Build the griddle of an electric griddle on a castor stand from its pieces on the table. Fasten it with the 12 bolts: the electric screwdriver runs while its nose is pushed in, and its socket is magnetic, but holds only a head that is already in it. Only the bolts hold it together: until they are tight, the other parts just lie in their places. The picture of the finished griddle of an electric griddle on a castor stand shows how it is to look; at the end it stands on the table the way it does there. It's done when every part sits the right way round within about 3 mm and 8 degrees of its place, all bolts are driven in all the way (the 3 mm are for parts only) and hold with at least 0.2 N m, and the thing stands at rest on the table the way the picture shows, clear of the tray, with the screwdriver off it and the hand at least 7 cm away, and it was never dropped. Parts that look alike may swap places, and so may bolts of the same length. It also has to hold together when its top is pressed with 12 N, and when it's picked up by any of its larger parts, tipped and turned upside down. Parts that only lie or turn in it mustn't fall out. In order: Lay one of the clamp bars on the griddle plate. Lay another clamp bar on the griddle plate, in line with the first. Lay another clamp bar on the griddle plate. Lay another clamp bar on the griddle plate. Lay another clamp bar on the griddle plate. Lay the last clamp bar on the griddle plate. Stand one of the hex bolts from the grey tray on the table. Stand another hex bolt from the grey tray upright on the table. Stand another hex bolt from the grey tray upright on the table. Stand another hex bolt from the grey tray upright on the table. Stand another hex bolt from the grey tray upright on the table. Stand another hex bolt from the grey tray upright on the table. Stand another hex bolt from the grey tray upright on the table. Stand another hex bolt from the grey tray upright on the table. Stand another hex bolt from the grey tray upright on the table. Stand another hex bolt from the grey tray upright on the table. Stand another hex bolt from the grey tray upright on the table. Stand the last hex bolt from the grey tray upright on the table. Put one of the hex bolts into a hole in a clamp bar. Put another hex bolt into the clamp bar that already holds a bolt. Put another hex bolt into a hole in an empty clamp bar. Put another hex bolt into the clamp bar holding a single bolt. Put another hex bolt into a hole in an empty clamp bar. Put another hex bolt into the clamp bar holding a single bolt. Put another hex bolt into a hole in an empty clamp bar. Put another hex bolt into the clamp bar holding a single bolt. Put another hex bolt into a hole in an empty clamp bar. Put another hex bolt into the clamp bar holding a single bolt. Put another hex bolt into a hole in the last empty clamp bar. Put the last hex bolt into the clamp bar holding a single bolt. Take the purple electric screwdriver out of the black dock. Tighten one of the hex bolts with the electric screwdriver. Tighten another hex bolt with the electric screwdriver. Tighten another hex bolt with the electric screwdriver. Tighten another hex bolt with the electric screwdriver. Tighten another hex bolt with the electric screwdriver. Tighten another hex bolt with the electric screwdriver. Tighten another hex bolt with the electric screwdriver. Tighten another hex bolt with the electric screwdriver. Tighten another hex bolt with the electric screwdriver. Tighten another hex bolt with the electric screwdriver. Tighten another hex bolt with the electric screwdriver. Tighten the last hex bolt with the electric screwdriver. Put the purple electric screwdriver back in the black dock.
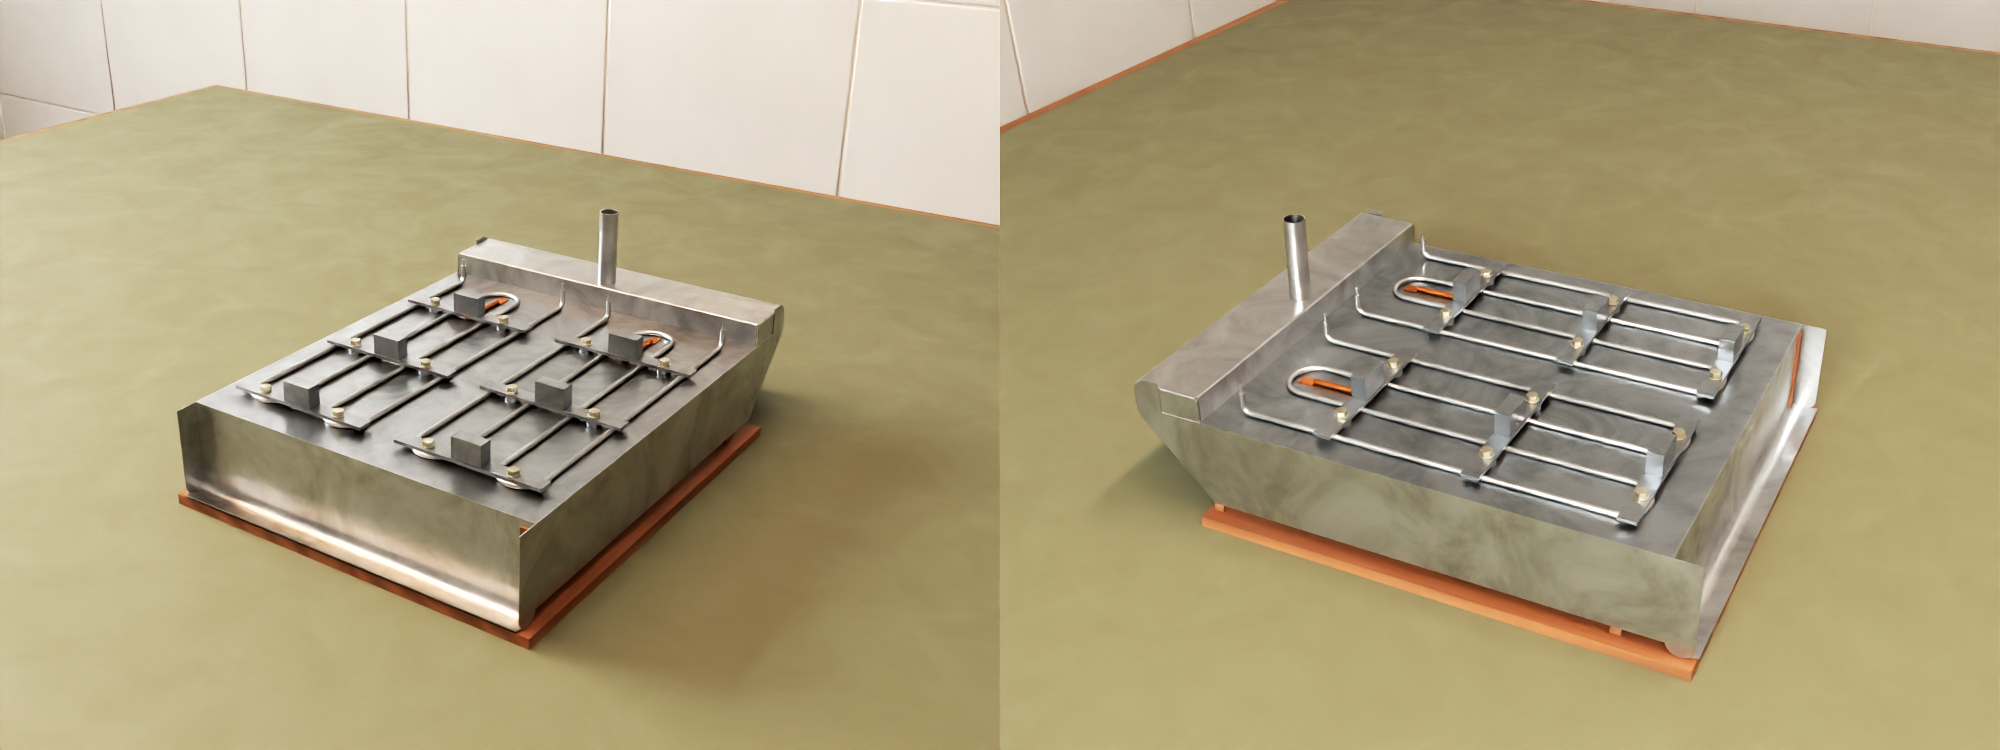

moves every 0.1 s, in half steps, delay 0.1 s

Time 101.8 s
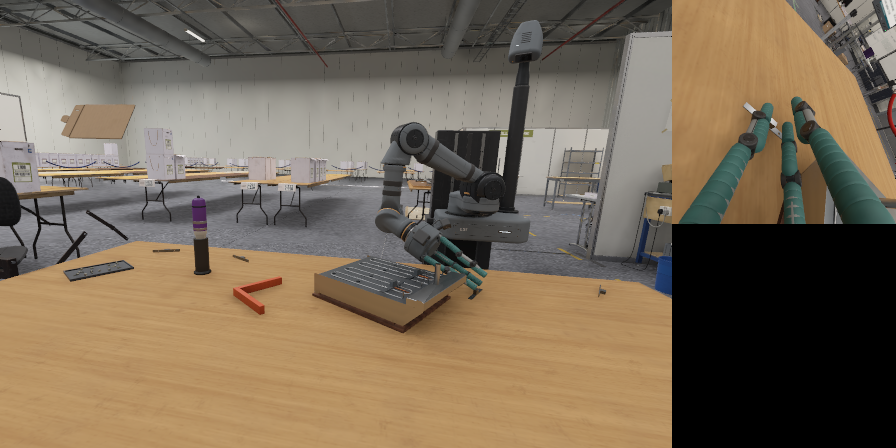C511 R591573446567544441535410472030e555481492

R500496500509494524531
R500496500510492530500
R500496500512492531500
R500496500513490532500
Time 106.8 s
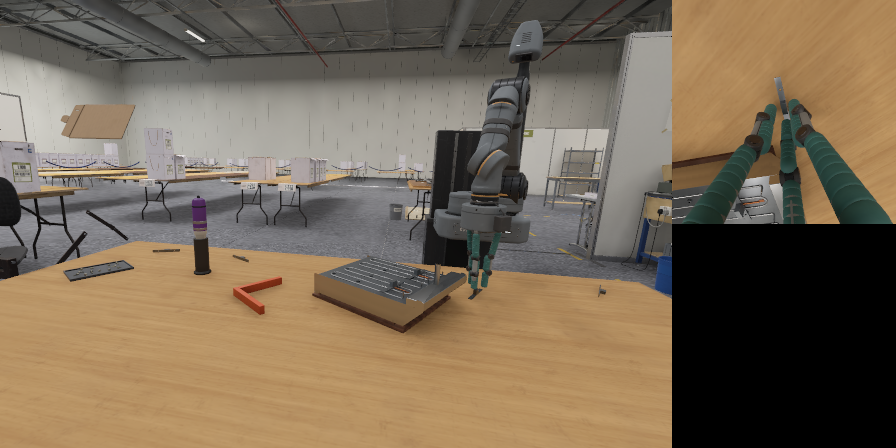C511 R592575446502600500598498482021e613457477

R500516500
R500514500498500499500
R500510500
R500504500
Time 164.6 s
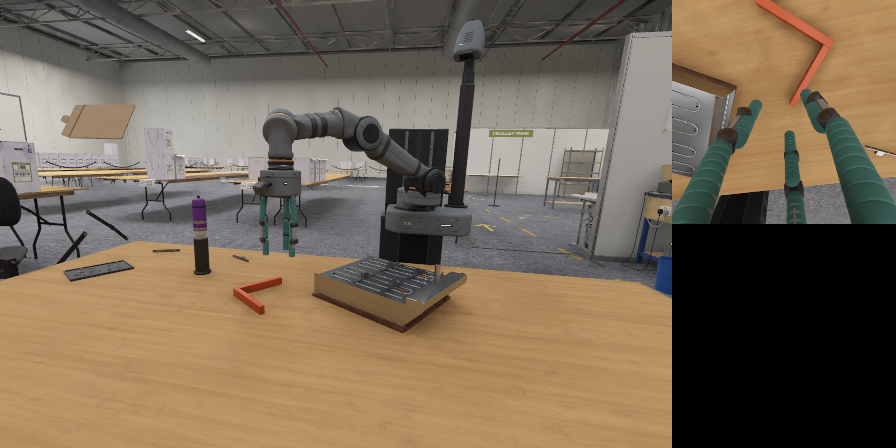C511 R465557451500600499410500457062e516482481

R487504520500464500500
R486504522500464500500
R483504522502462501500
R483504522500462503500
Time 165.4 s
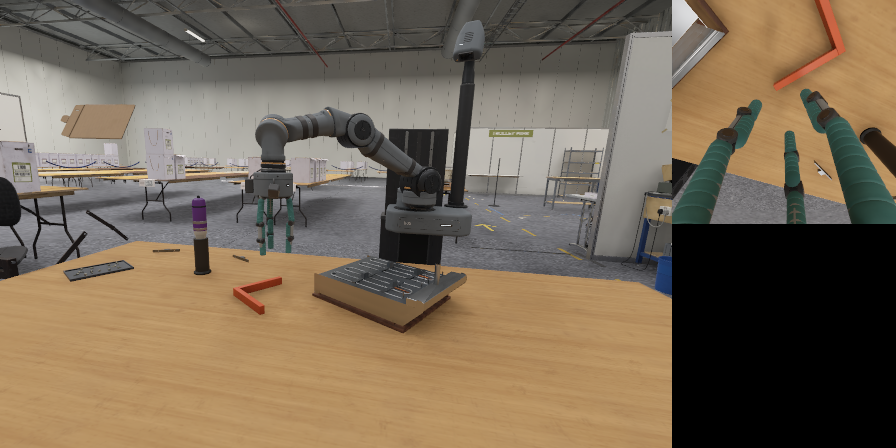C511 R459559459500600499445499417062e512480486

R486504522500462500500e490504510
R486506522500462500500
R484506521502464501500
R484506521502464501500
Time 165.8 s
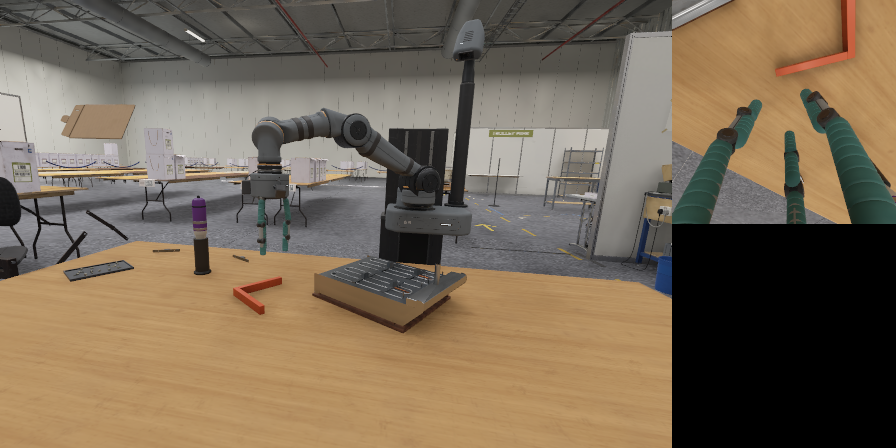C511 R456560465500600499474499403062e509480489

R484504521500464500500
R486504522500464500500
R486504522500464500500
R487504520500462500500
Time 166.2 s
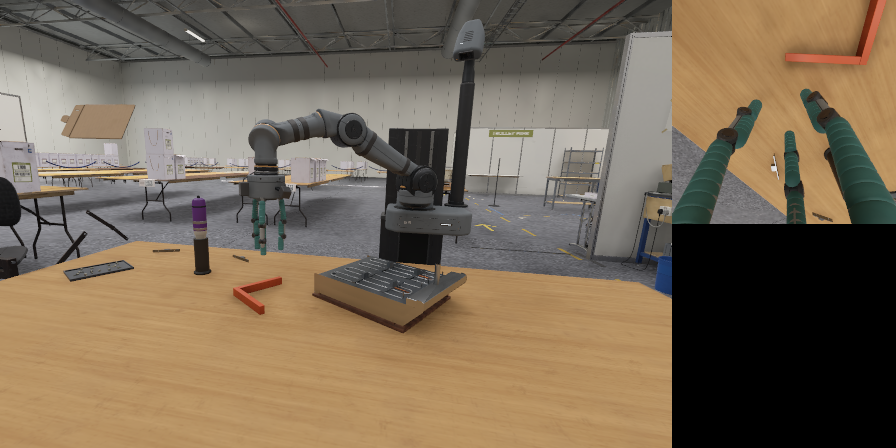C511 R452561469500600499499499400062e507479491

R484504521500462500500
R484504521500464500500
R483502522500464500500
R486502522500464500500
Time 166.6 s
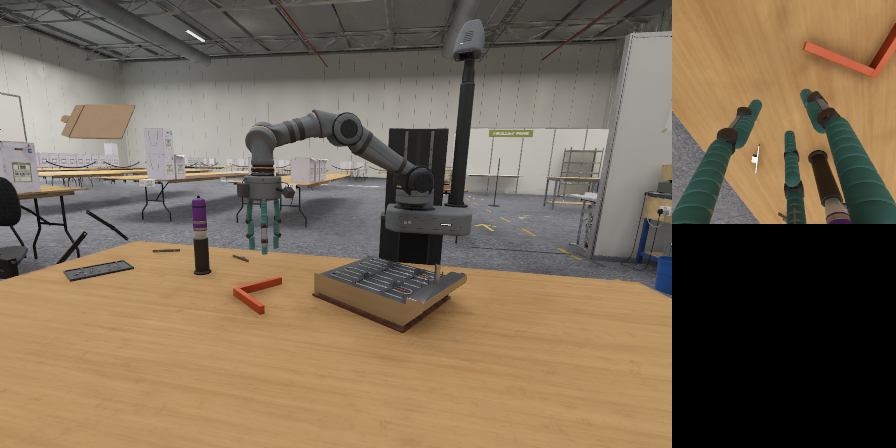C511 R449562474500600499531499405062e503479494

R486504522500462500500
R484504521502462501500
R484504521502464501500
R486504522500464500500
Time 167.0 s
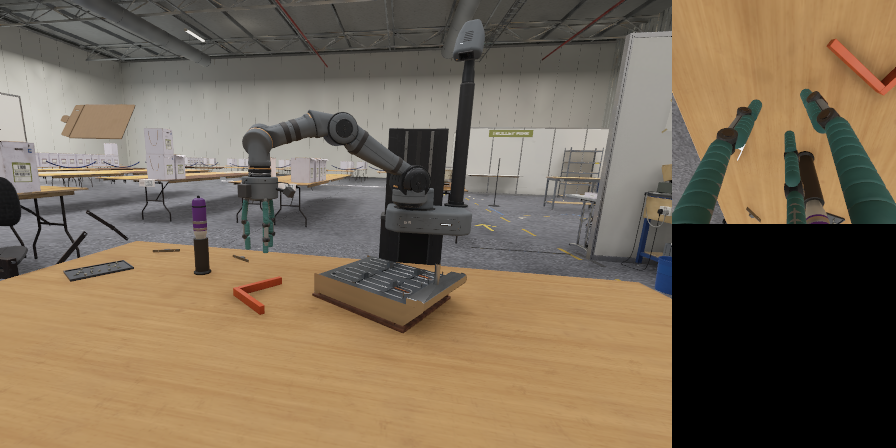C511 R446563479500600499557500418062e501478497

R486504522500464500500
R485504524500464500500
R487504520500464500500
R487504520500464500500
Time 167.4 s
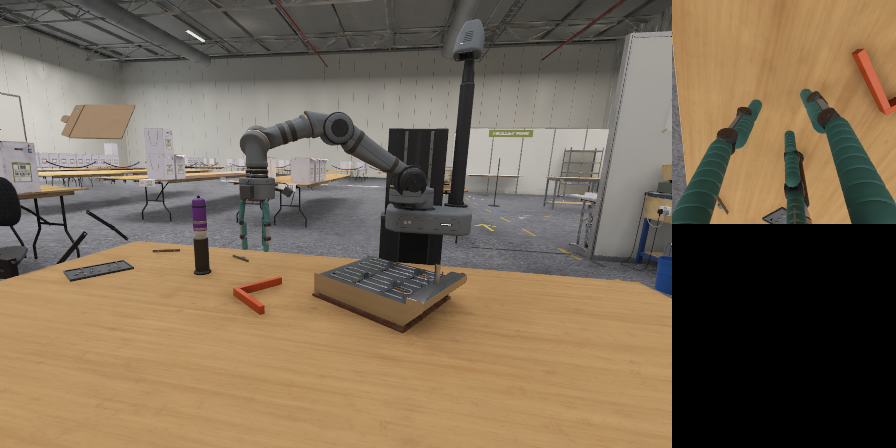C511 R443563483500600499575500434062e498478499

R486504522500462500500
R484504521500462500500
R484504521500464500500
R486504522500464500500e489508514
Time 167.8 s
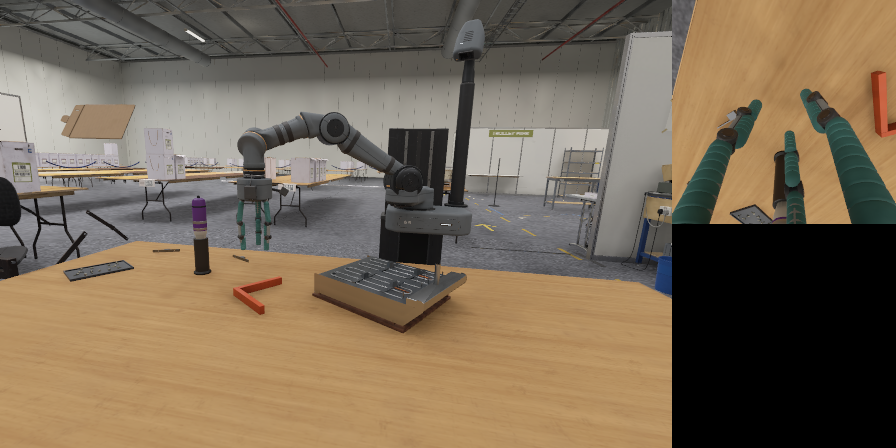C511 R439564488500600499592500462062e495478503

R486504522500464500500
R483504522500464500500
R484504521500462500500
R484506521500462500500
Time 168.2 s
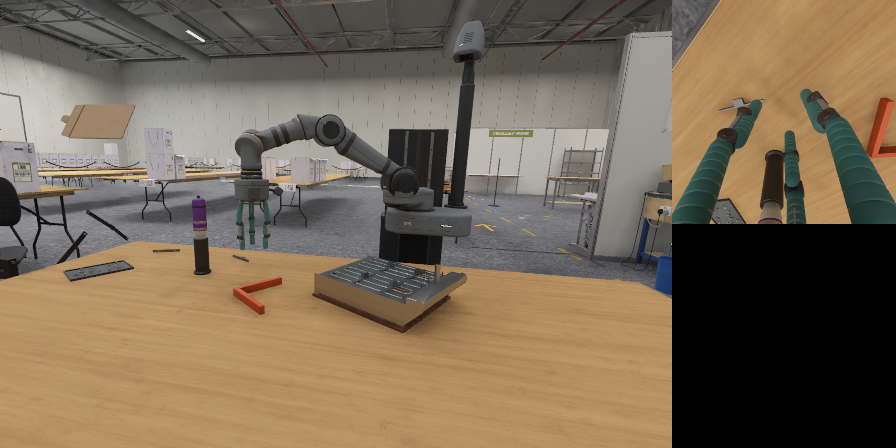C511 R436565493500600499599500489062e492479507

R486504522500464500500
R486504522500464500500
R486504522499464502500
R486504519499464502500
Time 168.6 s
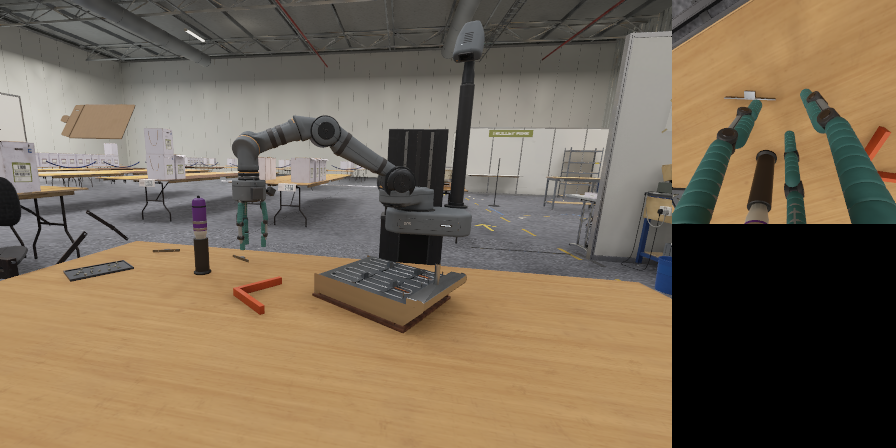C511 R433566498501600499598500518062e489479510

R486502522500462500500
R485504524502462501500
R485504524502464501500
R486504522500464500500
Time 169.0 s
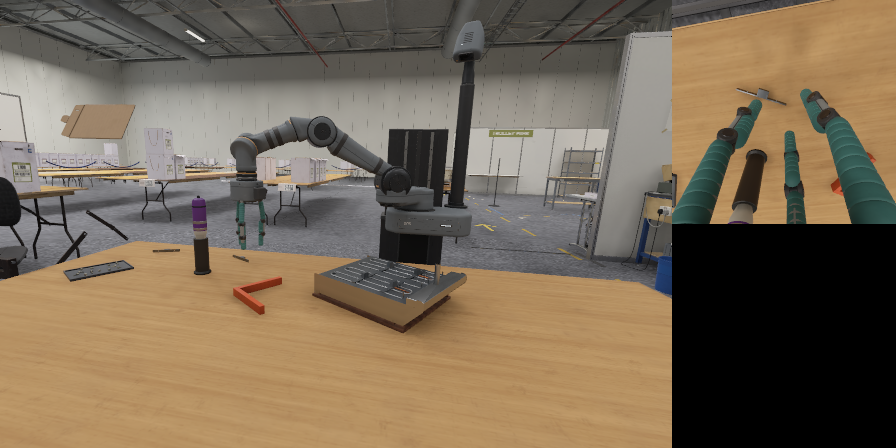C511 R430567503500600500589500545062e486479513

R484504521500464500500
R484504521500464500500
R487504518500468500500
R489502514500474500500
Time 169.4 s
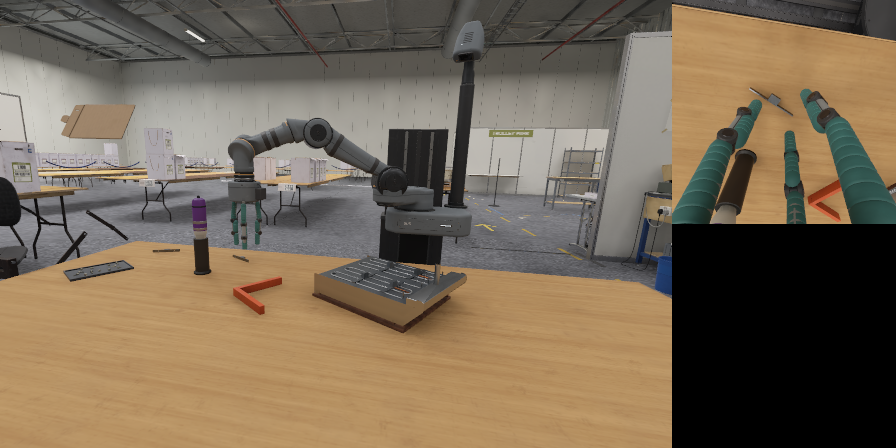C511 R427568508500600500573500568062e483480517

R492504511500480500500
R495508506500486500500
R496510505500492500500
R499510502
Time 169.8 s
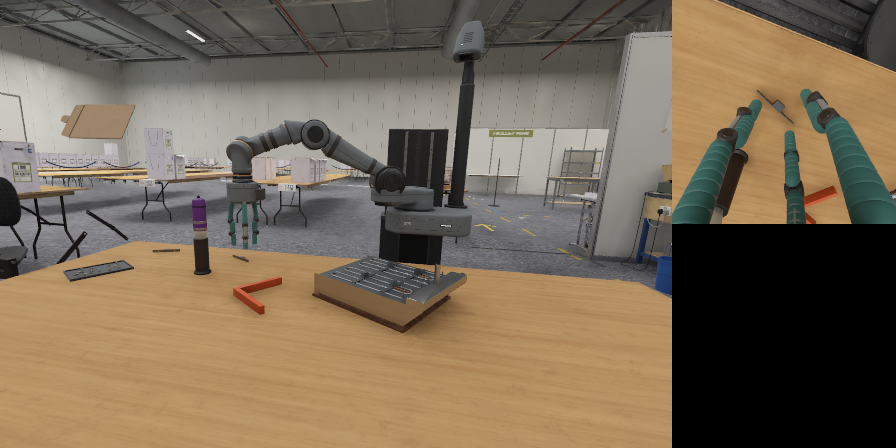C511 R425569510501600500563500578062e481482518

R500508500
hold
R500500500
hold
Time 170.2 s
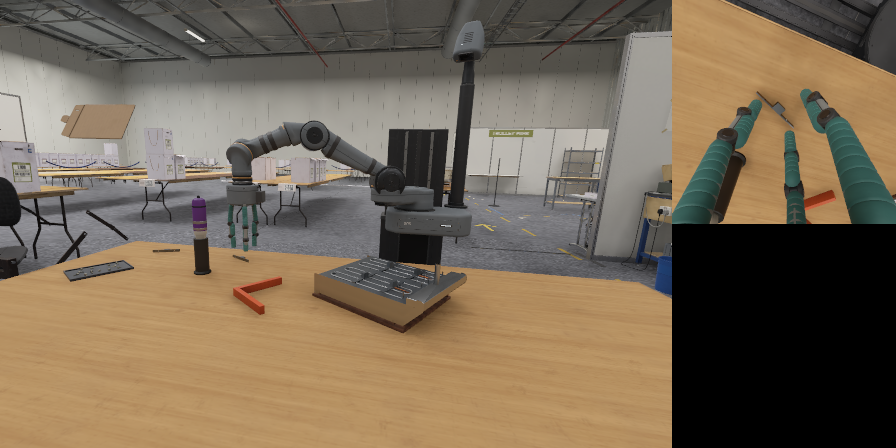C511 R425571510500600500563500578062e481482518

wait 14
R500502500500500500467
R502508501
R503516502
R503522502502500501500
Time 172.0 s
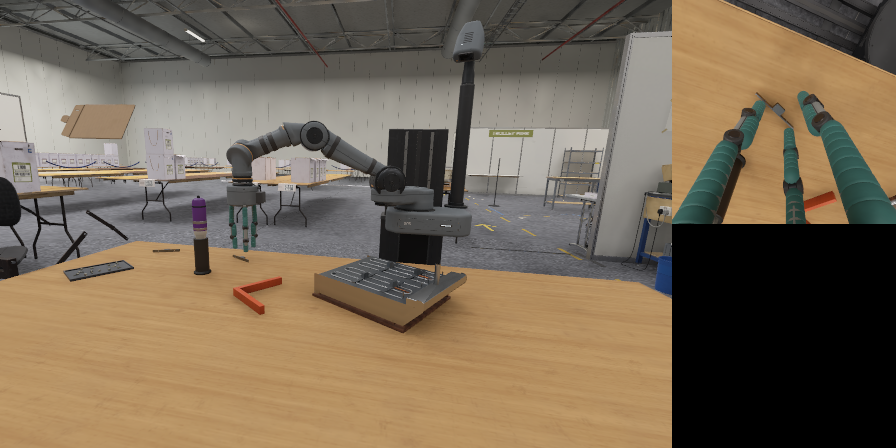C511 R425572510500600500563500578043e481482518

R503524502
R503520500
R502518501
R500516503
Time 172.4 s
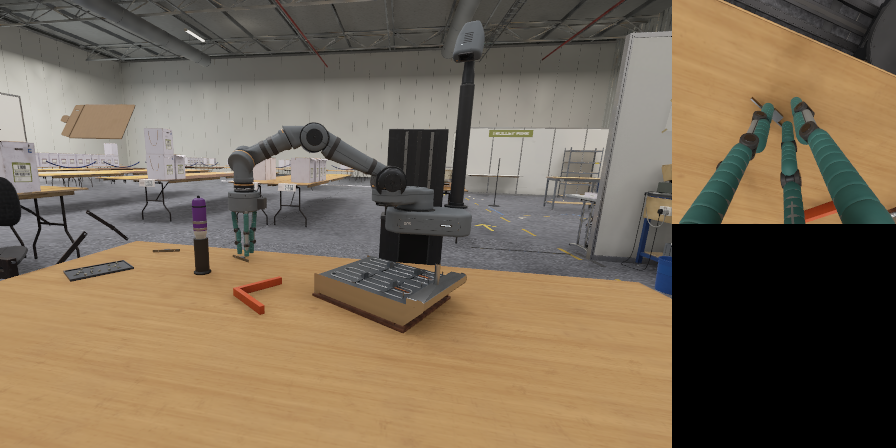C511 R426577510500600501563500578029e481484518

R499514502
R497508498
R498504496
R498502496
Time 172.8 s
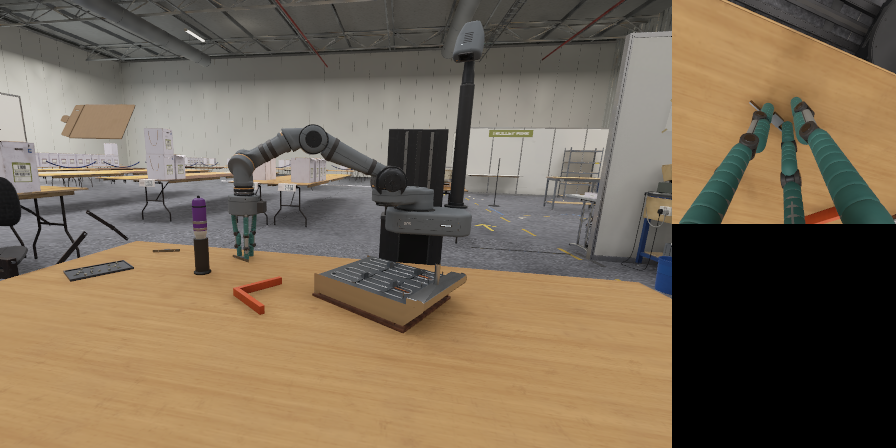C511 R426579510500600501563500578029e480485518

hold
hold
hold
hold
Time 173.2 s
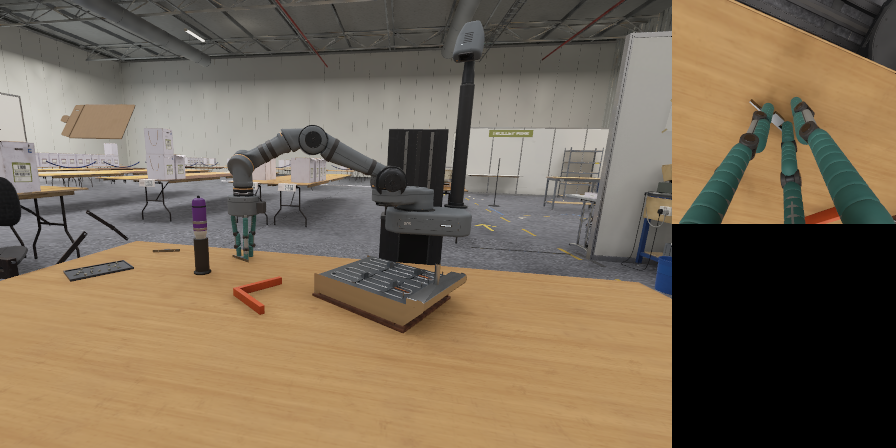C511 R425579510500600501563500578029e480485517

hold
hold
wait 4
R500500500501500498491
hold
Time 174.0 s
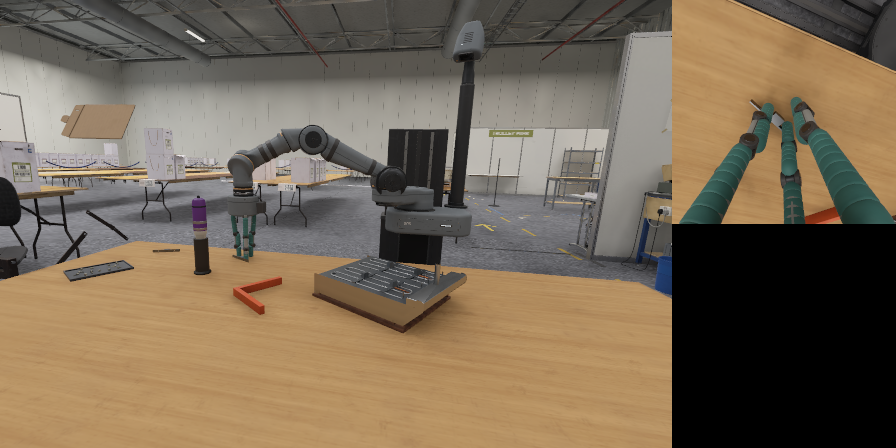C511 R425579510500600501563499578029e480485517

R500500500500500500500
hold
hold
hold
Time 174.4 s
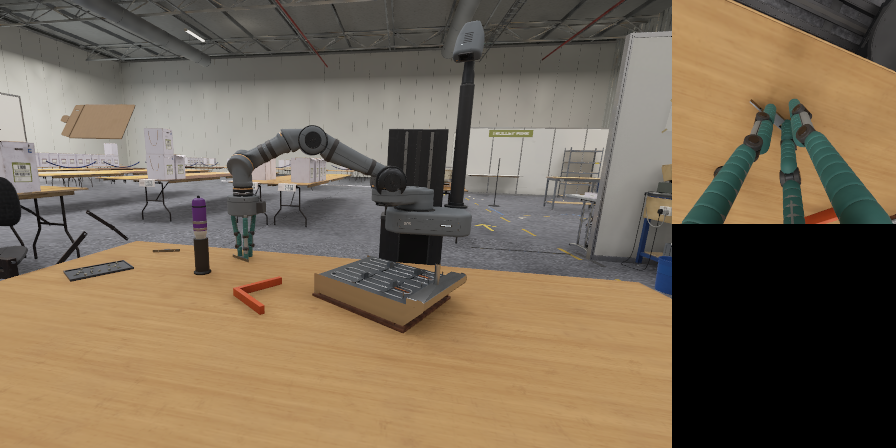C511 R426579510500600501563499578022e480485517

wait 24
R500498500500500500493
R498494499
R497488500
R499482502500500500504
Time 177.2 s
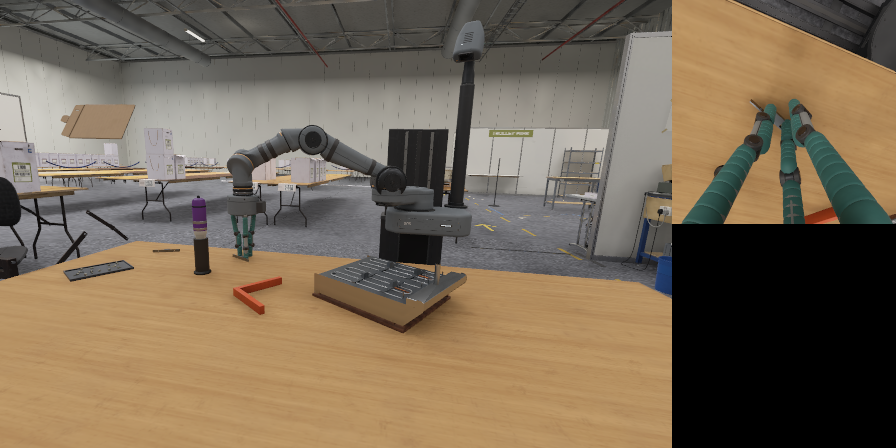C511 R425578510500600501563499578021e480485517

R501474498
R501466498
R507466498500502497500
R517474498500506493500
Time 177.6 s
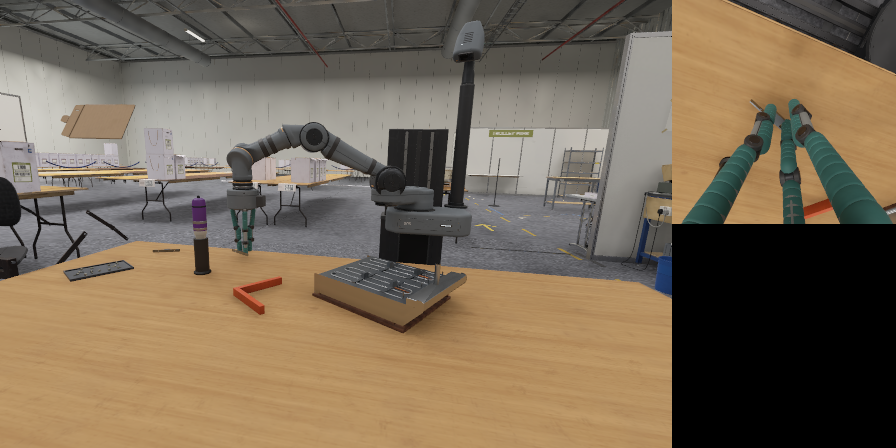C511 R425573510500600501563499578021e481482518

R526484495502510487500
R540492490502514481500
R553498490504516475500
R561500488506518472500
